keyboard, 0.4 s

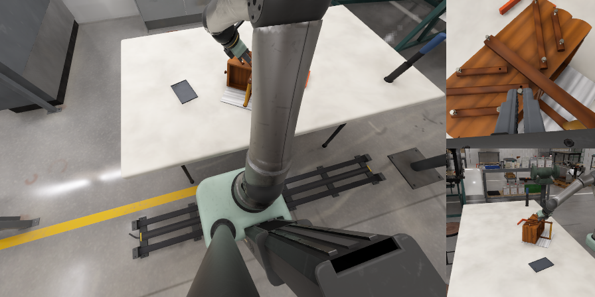R 104 430 614, 59 76 27, 42 0 -91, 6. Base. Camera 624, 0 91 40, 100 0 0

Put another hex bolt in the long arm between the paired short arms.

> d8 f4 w4 l1 x6
